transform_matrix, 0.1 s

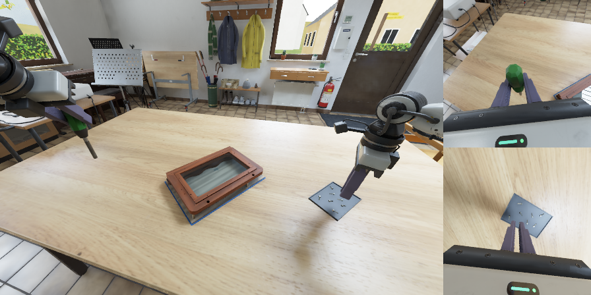R 480 -371 71, 0 0 -100, 79 -61 -1, 10. L 556 385 270, 68 19 -70, 27 -96 0, 30. Base. Camera 159 0 441, 84 0 -55, 0 -100 0
right matrix: 0.612 0.791 -0.005 0.480 0.791 -0.612 0.004 -0.371 0.000 -0.006 -1.000 0.071; gripper: 0.010
left matrix: 0.677 0.271 0.685 0.556 0.191 -0.963 0.192 0.385 0.711 0.001 -0.703 0.270; gripper: 0.030
base: 0.000 0.000 0.000

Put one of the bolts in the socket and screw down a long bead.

right matrix: 0.271 0.963 -0.001 0.491 0.963 -0.271 0.003 -0.374 0.003 -0.002 -1.000 0.064
left matrix: 0.676 0.271 0.686 0.555 0.191 -0.963 0.192 0.385 0.712 0.001 -0.702 0.271; gripper: 0.000
